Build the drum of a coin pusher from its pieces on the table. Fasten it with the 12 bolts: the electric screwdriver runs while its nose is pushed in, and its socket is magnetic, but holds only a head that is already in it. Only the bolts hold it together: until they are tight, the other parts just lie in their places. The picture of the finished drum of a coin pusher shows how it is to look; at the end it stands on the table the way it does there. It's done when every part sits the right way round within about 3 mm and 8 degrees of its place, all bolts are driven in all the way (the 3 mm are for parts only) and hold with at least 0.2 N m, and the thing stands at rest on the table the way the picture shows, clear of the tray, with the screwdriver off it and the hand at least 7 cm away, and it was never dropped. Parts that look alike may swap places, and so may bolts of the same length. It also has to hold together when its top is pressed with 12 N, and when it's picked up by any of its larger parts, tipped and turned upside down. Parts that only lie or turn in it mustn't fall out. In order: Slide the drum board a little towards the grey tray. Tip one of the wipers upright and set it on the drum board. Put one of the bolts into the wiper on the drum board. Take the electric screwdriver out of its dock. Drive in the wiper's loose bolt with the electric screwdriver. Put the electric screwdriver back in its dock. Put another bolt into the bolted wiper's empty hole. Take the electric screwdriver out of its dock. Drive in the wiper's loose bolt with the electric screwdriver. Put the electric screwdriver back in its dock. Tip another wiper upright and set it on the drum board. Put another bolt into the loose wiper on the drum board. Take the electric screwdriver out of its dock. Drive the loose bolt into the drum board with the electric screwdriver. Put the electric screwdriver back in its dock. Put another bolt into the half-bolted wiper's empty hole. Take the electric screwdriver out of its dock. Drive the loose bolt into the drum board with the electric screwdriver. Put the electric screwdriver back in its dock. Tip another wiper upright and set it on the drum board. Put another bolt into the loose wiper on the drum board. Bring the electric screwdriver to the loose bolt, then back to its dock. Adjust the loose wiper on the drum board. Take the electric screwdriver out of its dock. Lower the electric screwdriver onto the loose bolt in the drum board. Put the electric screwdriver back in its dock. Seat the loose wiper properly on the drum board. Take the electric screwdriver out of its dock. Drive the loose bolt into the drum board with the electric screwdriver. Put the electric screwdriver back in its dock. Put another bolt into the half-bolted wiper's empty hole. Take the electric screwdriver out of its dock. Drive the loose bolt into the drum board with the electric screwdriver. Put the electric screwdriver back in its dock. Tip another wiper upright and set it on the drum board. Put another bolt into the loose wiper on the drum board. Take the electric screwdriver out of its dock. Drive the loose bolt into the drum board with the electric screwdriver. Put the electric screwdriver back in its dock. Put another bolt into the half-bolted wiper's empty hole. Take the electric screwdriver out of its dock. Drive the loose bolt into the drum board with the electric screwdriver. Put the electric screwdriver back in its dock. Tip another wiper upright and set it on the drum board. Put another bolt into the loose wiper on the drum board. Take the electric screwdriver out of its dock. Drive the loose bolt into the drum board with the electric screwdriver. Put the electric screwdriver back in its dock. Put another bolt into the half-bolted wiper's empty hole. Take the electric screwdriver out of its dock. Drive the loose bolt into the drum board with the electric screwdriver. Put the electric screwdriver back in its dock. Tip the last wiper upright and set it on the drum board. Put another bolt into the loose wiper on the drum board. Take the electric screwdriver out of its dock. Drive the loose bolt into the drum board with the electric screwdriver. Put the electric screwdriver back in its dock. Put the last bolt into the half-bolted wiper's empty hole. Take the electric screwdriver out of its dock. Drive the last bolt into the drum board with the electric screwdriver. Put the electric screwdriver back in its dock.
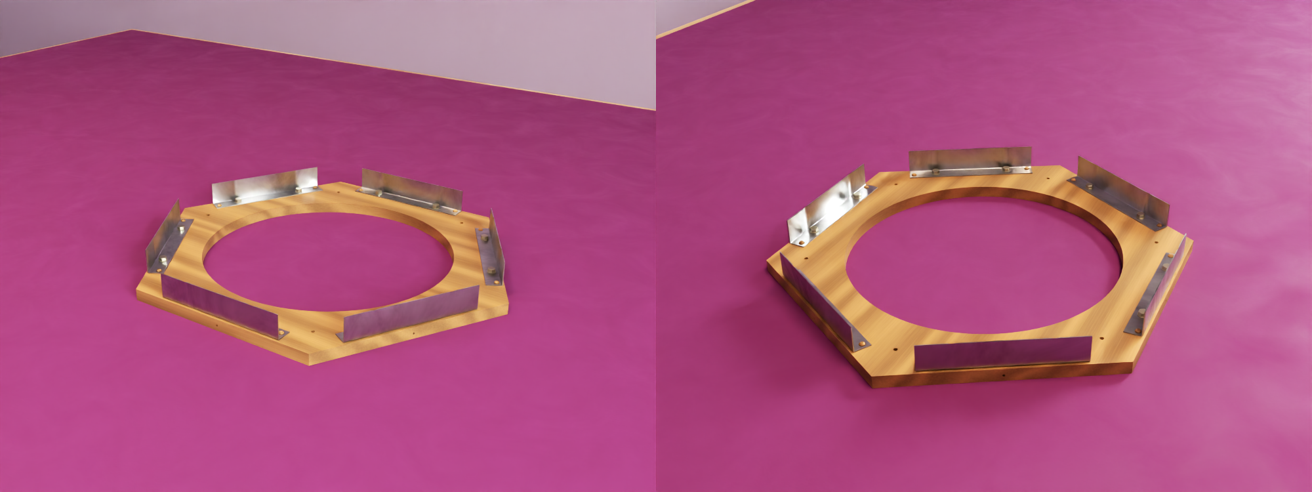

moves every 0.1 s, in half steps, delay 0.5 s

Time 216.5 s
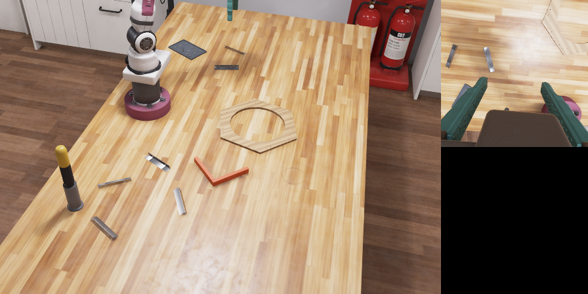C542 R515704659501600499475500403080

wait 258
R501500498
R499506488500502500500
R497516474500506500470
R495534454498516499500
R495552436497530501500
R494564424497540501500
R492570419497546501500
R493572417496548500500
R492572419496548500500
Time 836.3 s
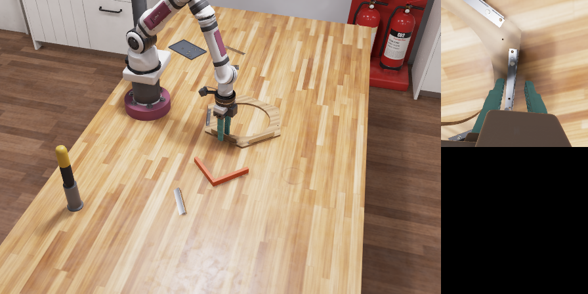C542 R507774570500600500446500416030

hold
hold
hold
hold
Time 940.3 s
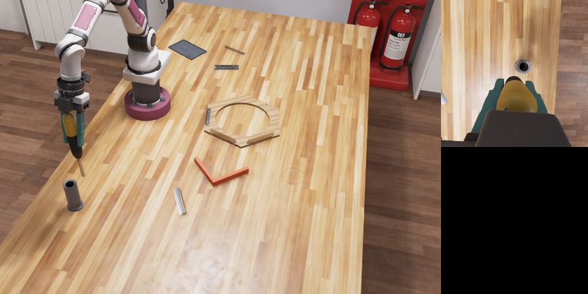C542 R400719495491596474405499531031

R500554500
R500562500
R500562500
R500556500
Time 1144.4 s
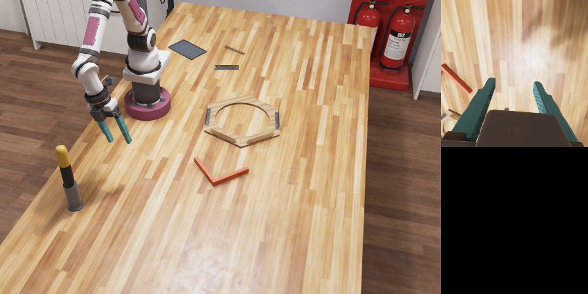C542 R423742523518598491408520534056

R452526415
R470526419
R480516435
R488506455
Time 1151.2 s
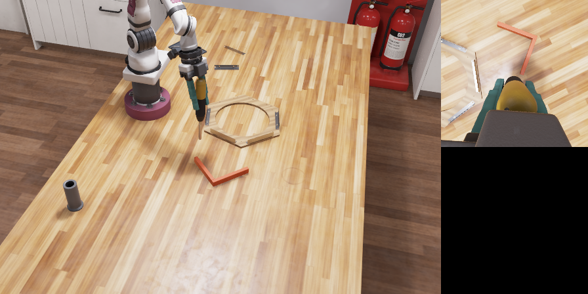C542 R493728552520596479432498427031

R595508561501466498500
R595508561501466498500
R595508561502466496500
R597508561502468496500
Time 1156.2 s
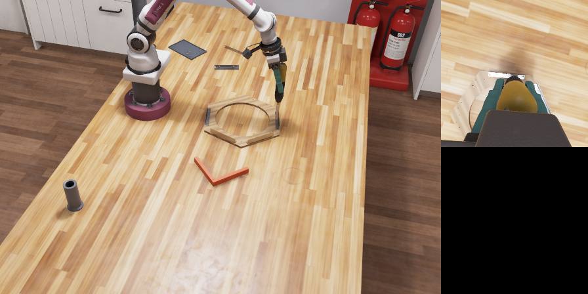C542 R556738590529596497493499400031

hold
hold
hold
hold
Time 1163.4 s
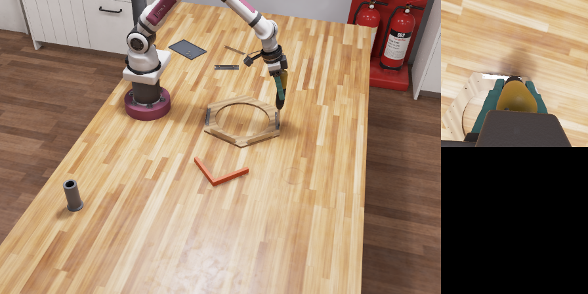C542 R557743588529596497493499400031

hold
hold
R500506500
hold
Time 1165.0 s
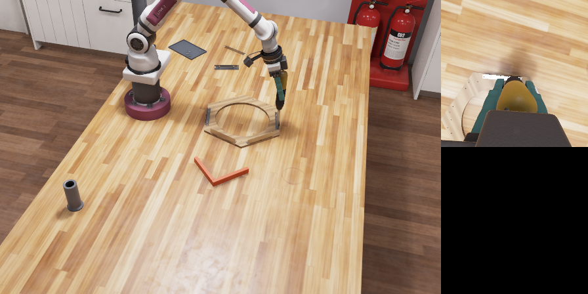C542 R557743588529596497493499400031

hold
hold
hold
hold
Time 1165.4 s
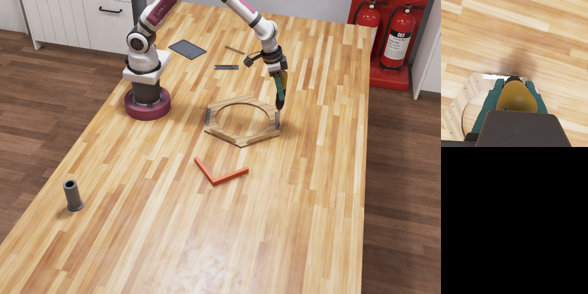C542 R557744588529596497493499400031

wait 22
R499508497503500499500
R499508493507500499500
R499506488510500498500
R497506488512500499500
R495506487512500497500
R495508487512502497500
R496508485514502498500
R498508486513500500500
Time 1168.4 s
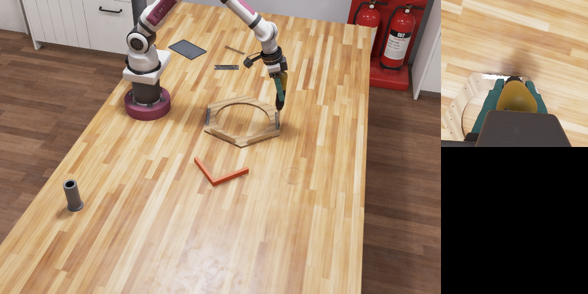C542 R557744587530596501494503400031

R497508488512500499500
R496508489512500499500
R496508489510500498500
R496508489510500498500
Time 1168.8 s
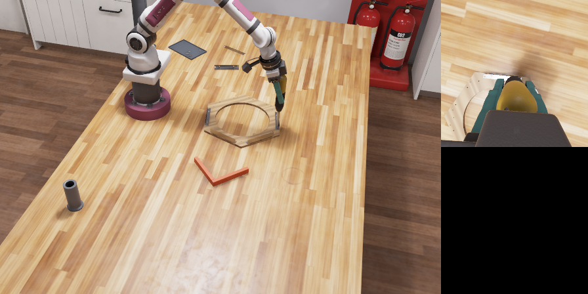C542 R556744584532594509493512401031

R498510490510500498500
R498510490509500500500
R499510493509500500500
R497510492509500500500
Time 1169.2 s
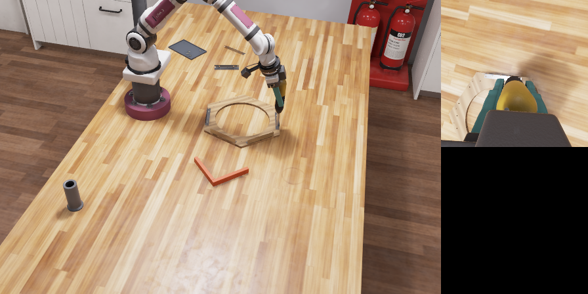C542 R556744582533593517494520402031

R497510492509500500500
R497510492509500500500
R496510494509500500500
R496510494507500499500
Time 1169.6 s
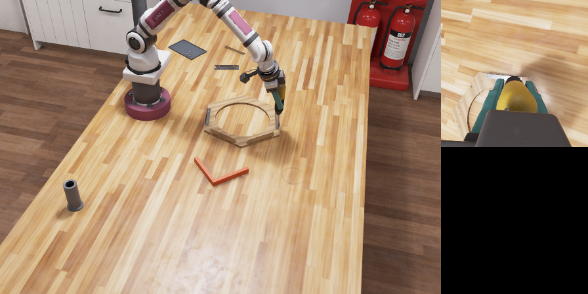C542 R555745579534591524494528404031

R496510494507500499500
R498510495509500500500
R498510495506500501500
R497510496506500501500
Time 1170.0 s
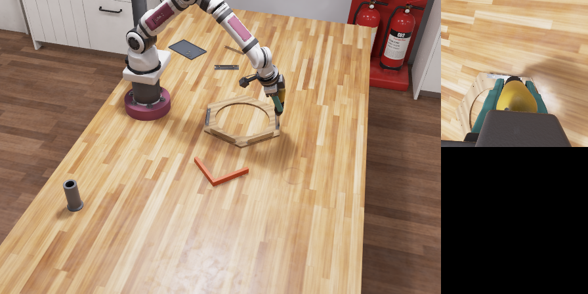C542 R555746577536588530495534406031

R496510498506500501500
R498508499
R498502499
R498500499
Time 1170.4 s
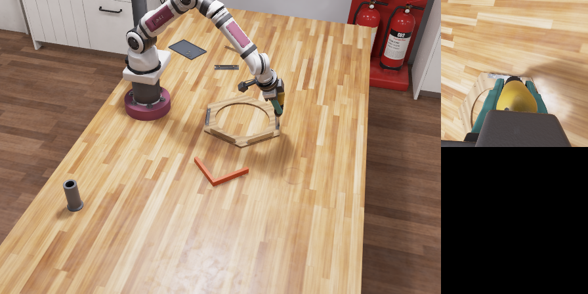C542 R555746575537586535495540408031

R496496498
R496492498
R495488496
R497482492
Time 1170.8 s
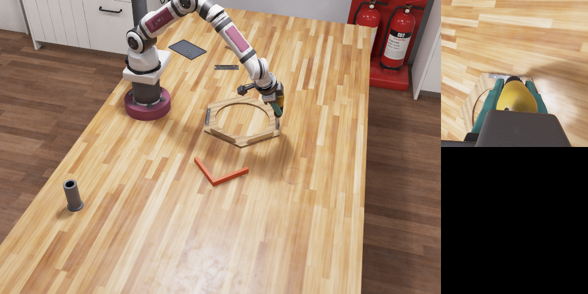C542 R554747574537585538495543410031

R498480490
R499484493
hold
hold
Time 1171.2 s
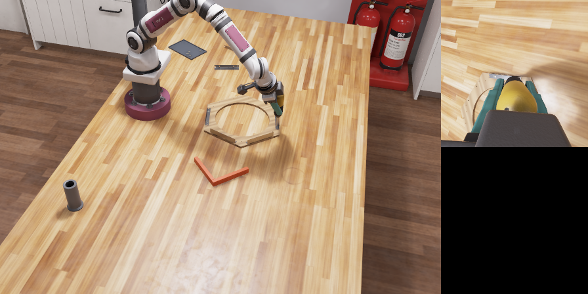C542 R554746574537585538495543410031

hold
hold
hold
hold
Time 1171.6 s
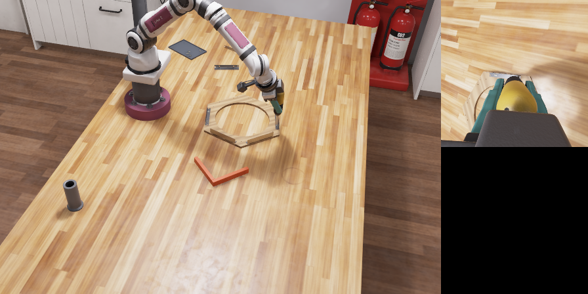C542 R554742572537585538495543410031

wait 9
R496492494
R487480485
R467474471500504500500
R439476460499508502500
R416482454498514504500
R402482454497522507500
R398482454496526509500
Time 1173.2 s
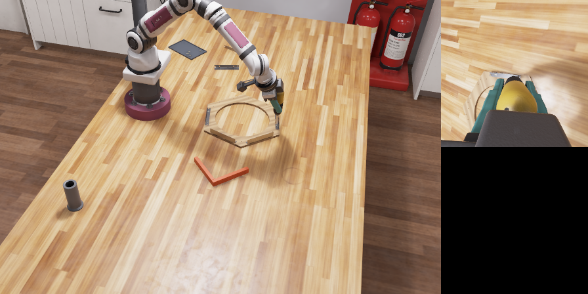C542 R552741571537585538495543410031

R399482452495530511500
R399484452495530511500
R396484453495532511500
R397484451495534511500
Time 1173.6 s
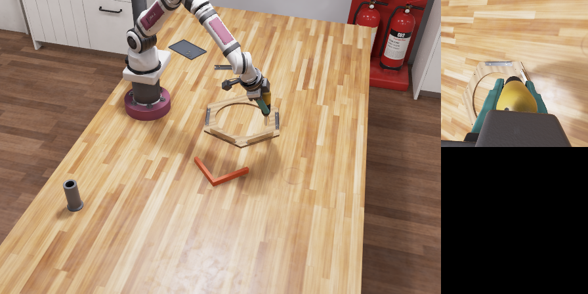C542 R540737563539586534488542410031

R399484452495534511500
R399484452495534511500
R399484452495534511500
R399484452495536511500
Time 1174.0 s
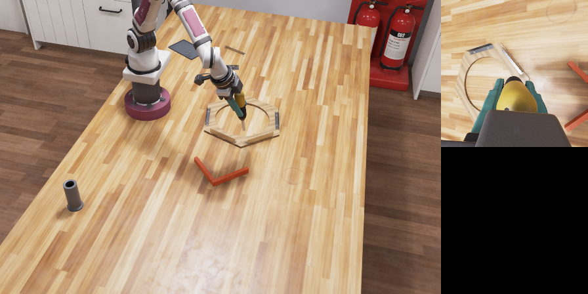C542 R516733553540589521464536414031

R397484451495536511500
R397486451495536511500
R399486452495536511500
R400486450495538511500
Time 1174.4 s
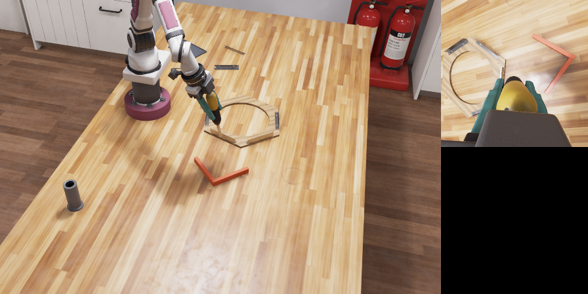C542 R495730543538592508442531425031

R398486449497538512500
R396486449497538512500
R396486449494538513500
R398486449494540513500
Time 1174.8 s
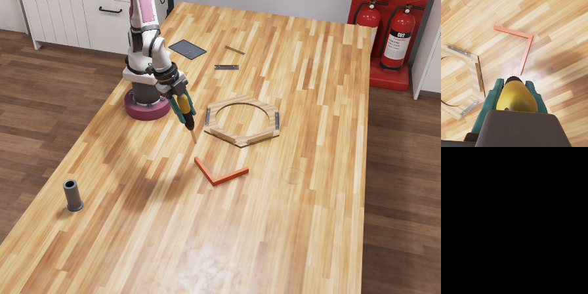C542 R474727533533594496423524441031

R399486448495540511500
R400488446495540511500
R398488445495540511500
R398488445494540513500
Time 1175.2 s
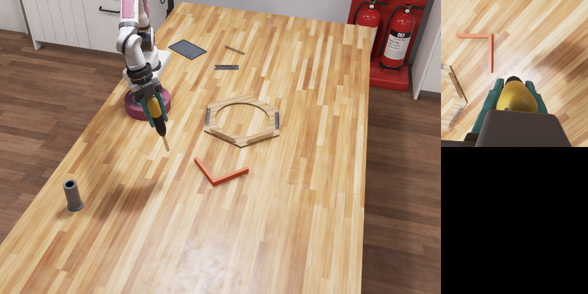C542 R453724523524596486409517463031

R398488445495540511500
R400488446495540511500
R400490446495540511500
R407492449495534511500
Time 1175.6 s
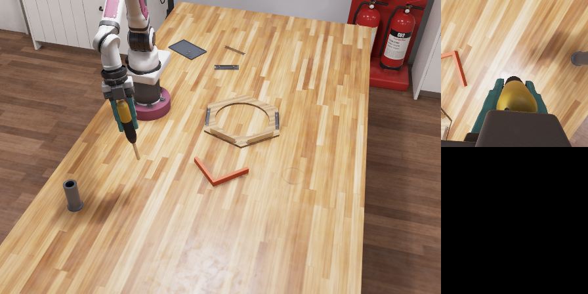C542 R433722513512597478401510489031

R420494453496528509500
R435496460497520507500
R448496469496510505500
R462502478496504503500
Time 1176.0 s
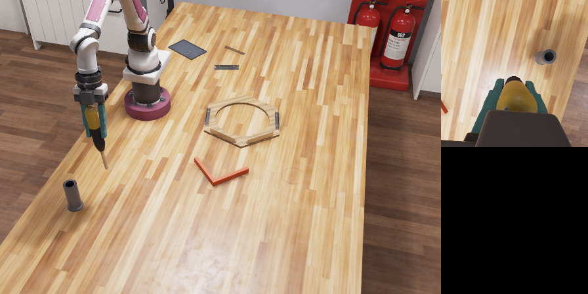C542 R412720502499597474401503517031

R473508483
R483520490
R494532495
R500546500
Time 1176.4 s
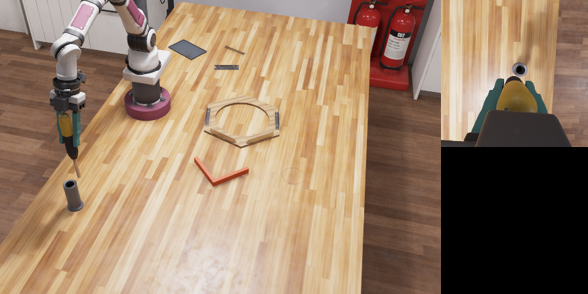C542 R398719494491596473405499531031

R502556501
R500562500
R500560500
R501552503
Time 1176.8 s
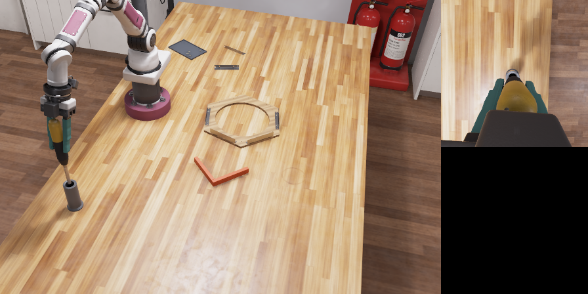C542 R394724492490596473405499531031

R501540503
R500528500
R500520500
R500514500500500500525
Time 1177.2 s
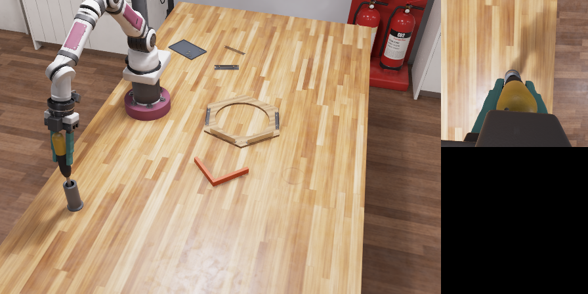C542 R394736492490596473405499531031

hold
hold
hold
hold
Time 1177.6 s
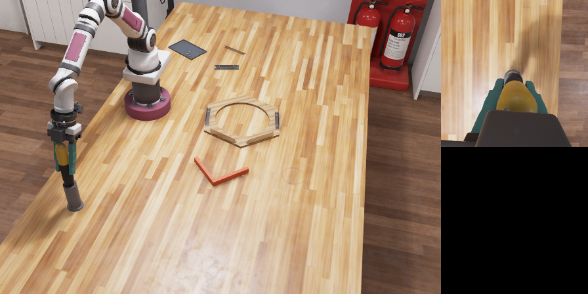C542 R395743492490596472405499531031

hold
hold
hold
hold
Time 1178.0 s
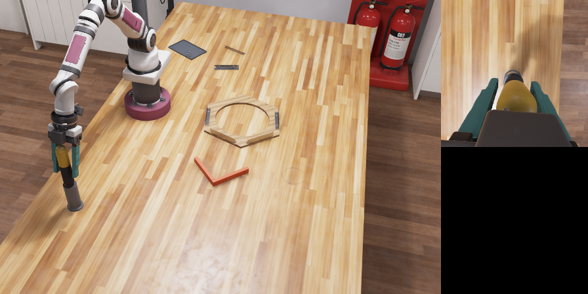C542 R395744492490596472405499531055

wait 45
R501500503
R506498520
R513496542
R522494566
R534496574
R565496546
R594496511503498499500
R610498506503494499500
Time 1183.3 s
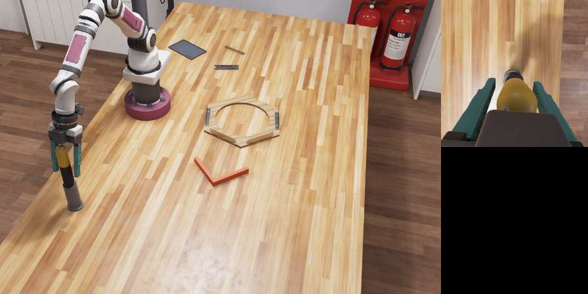C542 R395744495490596472405499531056

R611502517504488497500
R610504530504480497500
R607506540504472497514
R605510550504468495500
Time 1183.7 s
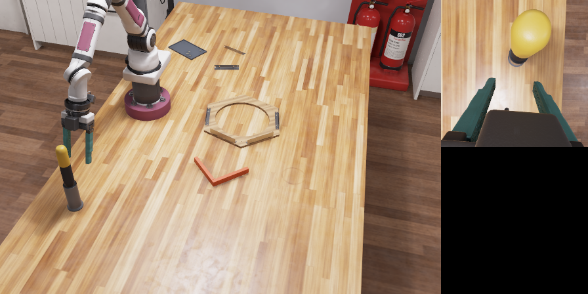C542 R405743505490595472405499531056

R602512555506466496500
R599512562506464496500
R595512567506462496500
R590512571506462496500
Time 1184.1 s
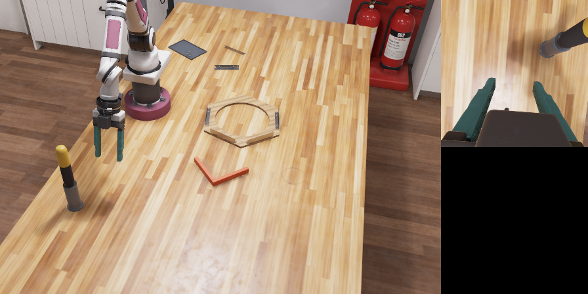C542 R428743509493596472402499521056

R588512575508460497500
R585512578507460499500
R583512581507460499500
R580512584507460499500
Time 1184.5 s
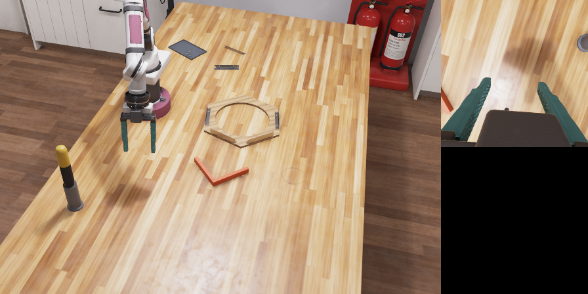C542 R446745519499597474400499500070

R576510587507458499500
R573510588507458499500
R573512590509458500500
R569514592509458500500
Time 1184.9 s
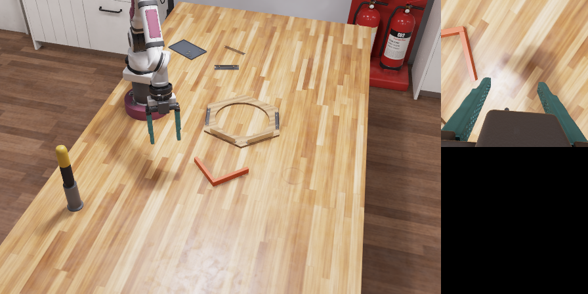C542 R465748536506597478405499470070

R567514596508458502500
R564512599506460501500
R562512598506460501500
R559512599506458501500
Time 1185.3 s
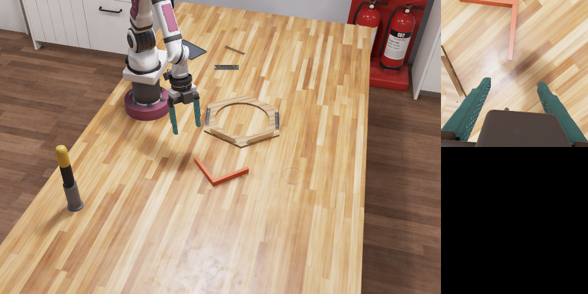C542 R481750553510598484417499444070

R556514602507458503500
R552514604507460503500
R550514605505460503500
R549514607505458503500
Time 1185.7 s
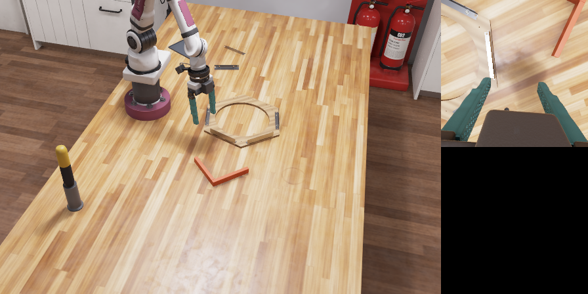C542 R494753572511599490436500423070

R547514606505458503500
R544514607505460504500
R539514609505462504500
R534514611503460504500
